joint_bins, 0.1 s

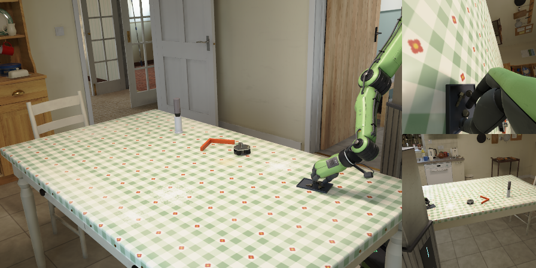R joints -4 39 46 -77 73, 130 -613 18, -62 7 -78, -12 -99 0, 10, tips 15 29 124, 15 65 126, 7 43 74, -10 40 66. Torso joints 844. Base. Camera 1371 -1332 686, -93 21 -32, 23 97 -5

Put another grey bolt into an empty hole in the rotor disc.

128 128 128 128 128 12 128 131 129 129 123 128 128 128 128 128 128 128 128 128 128 128
